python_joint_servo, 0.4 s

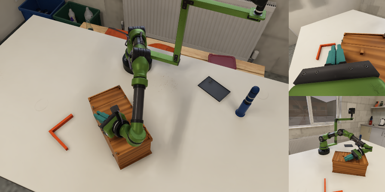R joints -27 61 -11 52 -103 146 -113, 476 23 174, -29 -89 -35, -95 31 0, 6. Camera 871 370 1014, -54 -20 -82, -36 93 1
arm.servo_j([-0.466, 1.065, -0.191, 0.904, -1.796, 2.541, -1.965])
arm.gripper.move(0.006)

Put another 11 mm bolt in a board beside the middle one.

arm.servo_j([-0.462, 1.068, -0.187, 0.905, -1.793, 2.536, -1.959])
arm.gripper.move(0.000)
